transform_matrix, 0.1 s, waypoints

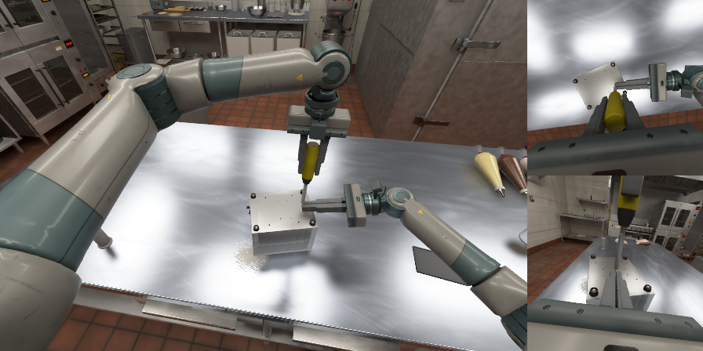R 598 -50 181, 0 97 -25, 100 0 0, 2. L 598 -38 338, 0 0 -100, 0 -100 0, 32. Camera 139 11 740, 71 11 -69, 15 -99 0
right matrix: 0.003 1.000 -0.002 0.598 0.246 0.001 0.969 -0.050 0.969 -0.004 -0.246 0.181; gripper: 0.002
left matrix: 1.000 -0.001 -0.001 0.598 -0.001 -1.000 0.002 -0.038 -0.001 -0.002 -1.000 0.338; gripper: 0.032

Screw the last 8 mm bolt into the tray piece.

right matrix: 0.004 1.000 0.007 0.598 0.247 -0.008 0.969 -0.050 0.969 -0.002 -0.247 0.181; gripper: 0.000
left matrix: 0.984 -0.177 -0.002 0.599 -0.177 -0.984 0.000 -0.037 -0.002 0.000 -1.000 0.335; gripper: 0.023
